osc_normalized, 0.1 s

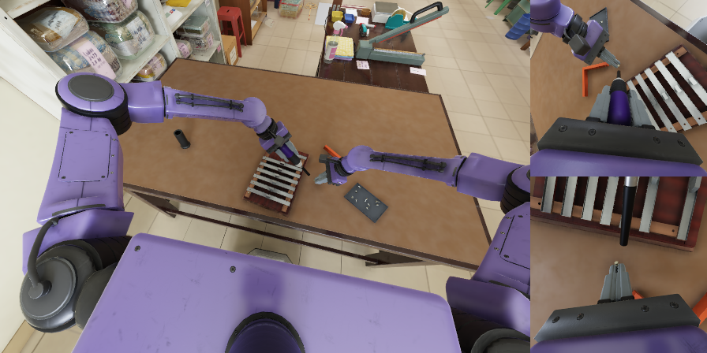R 494 -144 38, 1 40 -92, 98 16 8, 2. L 506 -6 169, -2 -63 -78, -51 68 -53, 31. Base. Camera 115 12 703, 47 9 -88, 19 -98 0

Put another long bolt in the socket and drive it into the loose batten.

[0.007, 0.014, 0.001, 0.004, 0.024, -0.049, 0.99, 0.000, 0.000, 0.000, 0.000, 0.000, 0.000, 0.55, 0.000, 0.000, 0.000]
